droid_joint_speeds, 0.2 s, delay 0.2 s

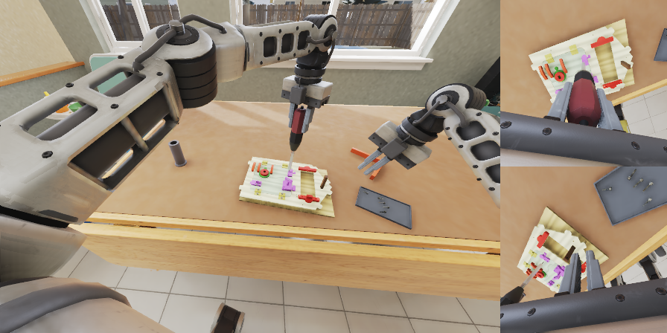R joints 65 26 -41 72 -111 102 64, 558 -164 139, 5 32 -95, -51 -81 -30, 10. L joints 105 0 -103 38 -70 93 12, 582 44 223, 1 -1 -100, -42 -91 1, 34. Torso joints 339. Base. Head 20 42. Camera 119 28 459, 70 25 -67, 34 -94 0

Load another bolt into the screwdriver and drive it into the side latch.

[-0.16, 0.12, -0.08, -0.06, -0.39, -0.01, 1.30, 0.91, 0.00, 0.00, 0.00, -0.01, 0.00, 0.00, 0.00, 1.00, 0.000, 0.000, 0.000, 0.00, 0.00, 0.00]
